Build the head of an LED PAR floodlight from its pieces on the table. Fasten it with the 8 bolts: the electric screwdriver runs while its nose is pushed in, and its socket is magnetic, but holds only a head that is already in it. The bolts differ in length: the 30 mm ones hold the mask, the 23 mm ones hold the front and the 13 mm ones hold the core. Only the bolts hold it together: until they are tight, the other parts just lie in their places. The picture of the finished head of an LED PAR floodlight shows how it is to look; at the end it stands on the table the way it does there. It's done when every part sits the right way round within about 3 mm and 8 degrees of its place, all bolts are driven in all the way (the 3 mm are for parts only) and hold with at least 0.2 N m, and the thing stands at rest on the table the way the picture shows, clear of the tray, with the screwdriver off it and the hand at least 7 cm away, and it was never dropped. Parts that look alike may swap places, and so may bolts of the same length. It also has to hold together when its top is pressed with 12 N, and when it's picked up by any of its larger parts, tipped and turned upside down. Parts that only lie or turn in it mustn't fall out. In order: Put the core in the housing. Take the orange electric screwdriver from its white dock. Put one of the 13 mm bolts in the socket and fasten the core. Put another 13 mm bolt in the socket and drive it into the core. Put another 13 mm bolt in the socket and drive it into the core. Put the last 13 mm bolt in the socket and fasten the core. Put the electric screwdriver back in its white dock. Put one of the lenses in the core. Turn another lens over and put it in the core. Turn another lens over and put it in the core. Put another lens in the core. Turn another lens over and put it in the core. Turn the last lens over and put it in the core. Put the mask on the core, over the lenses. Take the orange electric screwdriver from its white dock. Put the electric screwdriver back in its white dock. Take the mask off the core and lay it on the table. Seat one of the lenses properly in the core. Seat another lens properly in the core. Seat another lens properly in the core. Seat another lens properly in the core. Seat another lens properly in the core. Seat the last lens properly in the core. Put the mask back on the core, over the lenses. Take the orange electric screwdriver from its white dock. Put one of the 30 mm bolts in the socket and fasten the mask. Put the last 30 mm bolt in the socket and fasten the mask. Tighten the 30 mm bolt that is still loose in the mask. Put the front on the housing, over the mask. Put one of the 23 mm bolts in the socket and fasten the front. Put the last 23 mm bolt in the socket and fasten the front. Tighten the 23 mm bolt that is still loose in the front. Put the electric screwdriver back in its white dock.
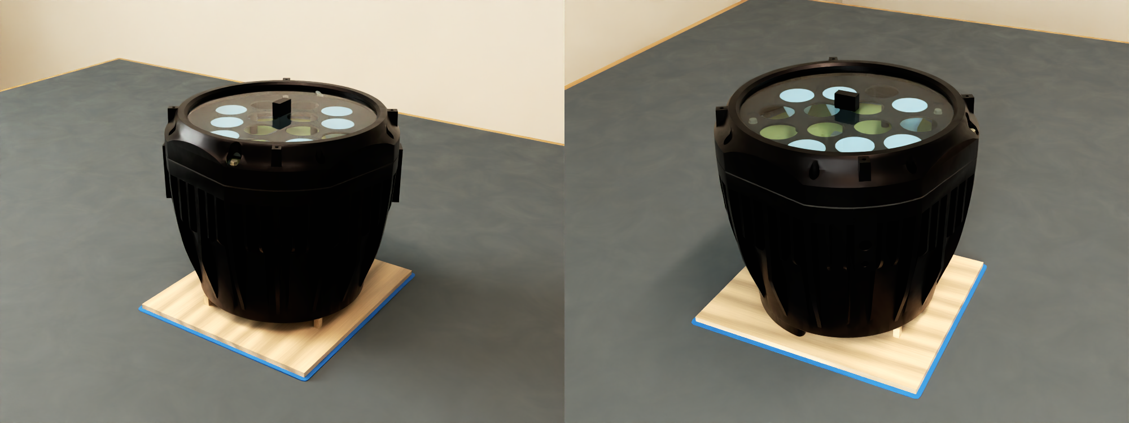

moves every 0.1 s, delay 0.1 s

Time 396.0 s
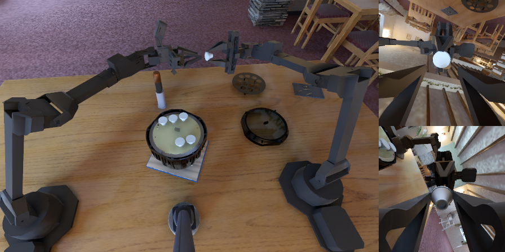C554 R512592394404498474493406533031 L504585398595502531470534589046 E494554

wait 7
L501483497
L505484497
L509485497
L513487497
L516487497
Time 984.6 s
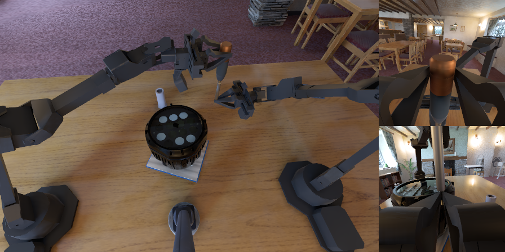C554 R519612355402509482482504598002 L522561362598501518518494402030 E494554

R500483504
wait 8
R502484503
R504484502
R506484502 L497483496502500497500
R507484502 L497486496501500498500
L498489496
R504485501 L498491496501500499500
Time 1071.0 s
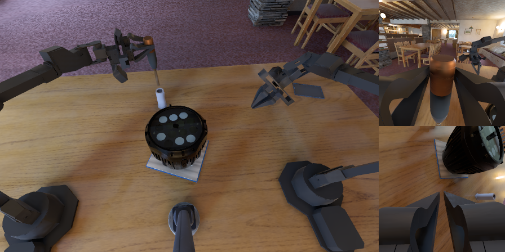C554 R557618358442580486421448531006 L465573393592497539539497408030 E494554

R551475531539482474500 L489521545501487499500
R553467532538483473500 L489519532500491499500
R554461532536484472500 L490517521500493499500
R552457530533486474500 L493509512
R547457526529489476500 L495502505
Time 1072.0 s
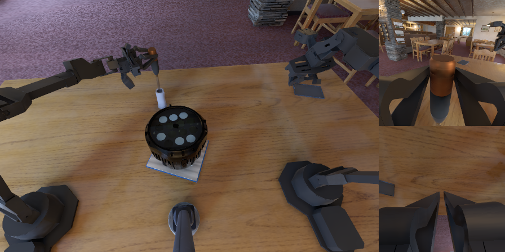C554 R589602374493593536403502476006 L462591409585501553553495415030 E494554

hold
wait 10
L497488500
L499492498
L501499497502501498500
L502509496
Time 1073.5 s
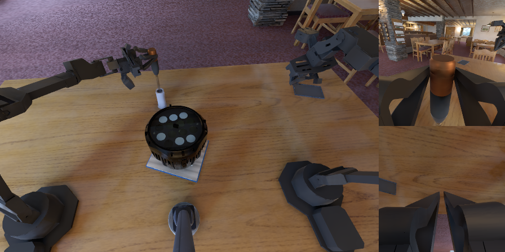C554 R589602374494593537403503476006 L462593409585501553553495415030 E494554

L503517496502501499500
L502524497
L502526498
L502523498502499498500
L502516498
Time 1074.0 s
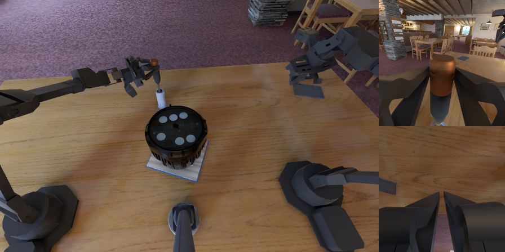C554 R589602374494593537403503476006 L462606409585503553553497415030 E494554

L502508498
L503500497
hold
hold
hold
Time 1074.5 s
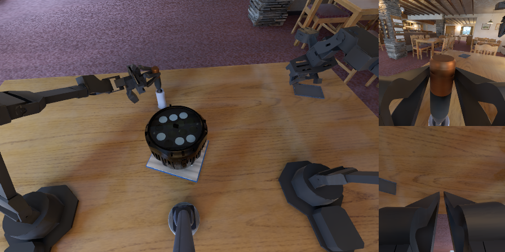C554 R589602374494593537403503476006 L462612409584503554554496416030 E494554

L503487498
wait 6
L504487499
L505488502
L504492503
L501495503
L498496502
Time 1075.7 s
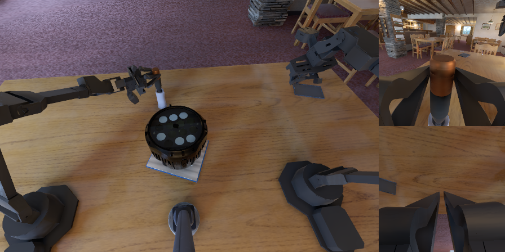C554 R589602374494593537403503476006 L462615409584504554554495416030 E494554

L497495502
L496495503
hold
hold
hold
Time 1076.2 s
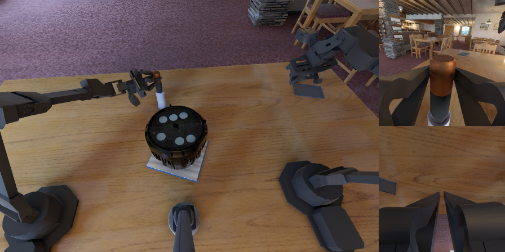C554 R589602374494593537403503476006 L462618409585502553553496415030 E494554

hold
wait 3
L497488502502499498526
L496489502
L496491502
L497493502502500499500
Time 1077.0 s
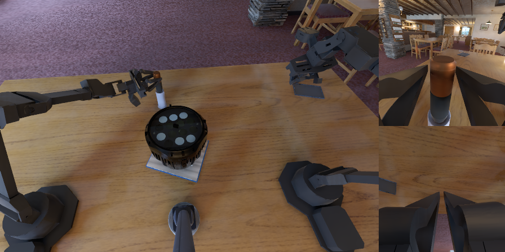C554 R589602374494593537403503476006 L462618409585502553553495415049 E494554

L497494502501500500500
L497495502
hold
hold
hold
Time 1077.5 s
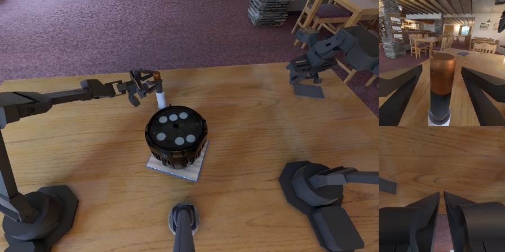C554 R589602374494593537403503476006 L462619409585503552552496415056 E494554

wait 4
L494486501502499498500
L489479500504499498500
L481475496
L473471491505499498500
L467469486
L464472483
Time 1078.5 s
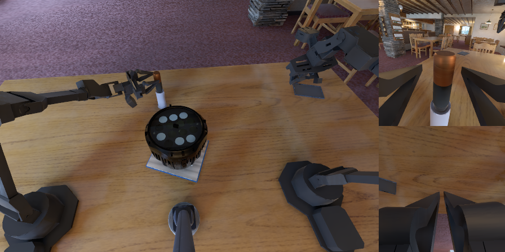C554 R589602374494593537403503476006 L456617407585503553553496415056 E494554

L464474482505499499500
L465476481505499499500
L470477483
L478479487
L486481491
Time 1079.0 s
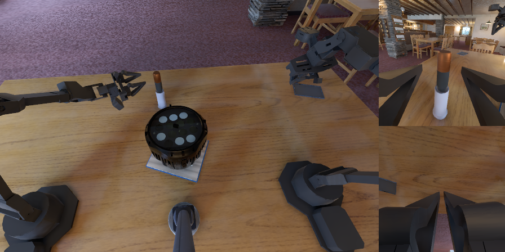C554 R589602374494593537403503476006 L445615401584502554554496416056 E494554

hold
hold
hold
hold
hold
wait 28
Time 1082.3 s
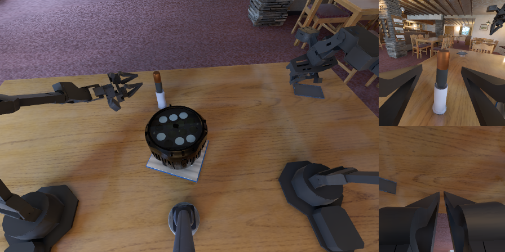C554 R589602374494593537403503476006 L443615399585502553553496416056 E494554

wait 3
R500491501503500501540
R500491501503500501540
R500491501503500501540
R500491501503500501538
hold
hold
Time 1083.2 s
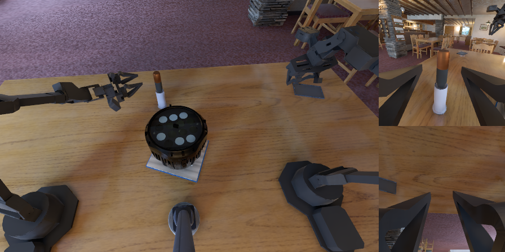C554 R589602374494593537403503476036 L443615399584502553553496416056 E494554

hold
hold
hold
hold
hold
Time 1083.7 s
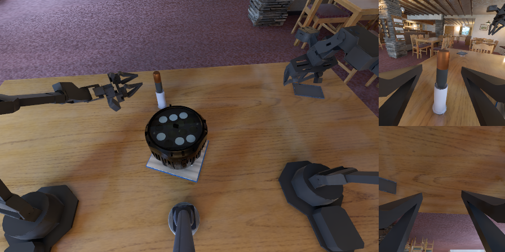C554 R589602374494593537403503476056 L443615399584502553553496416056 E494554

hold
hold
hold
hold
hold
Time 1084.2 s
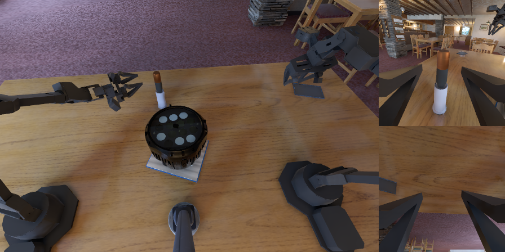C554 R589602374494593537403503476056 L443615399584502553553496416056 E494554

done
